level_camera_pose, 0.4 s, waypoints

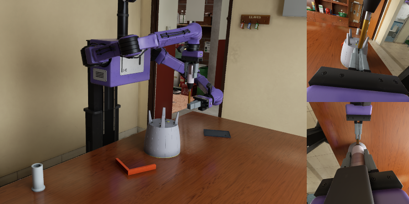R 198 260 1534, 0 100 -1, 80 -1 -60, 35. L 208 423 1539, -75 10 -66, -66 0 75, 3. Base. Camera 619, 1 26 97, 100 -4 0
R549565634500600499580499440035 L552606635425510434434500575003 B500500500

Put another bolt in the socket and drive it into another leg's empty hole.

R549564634500600500580500440025 L552606635425500434434500575005
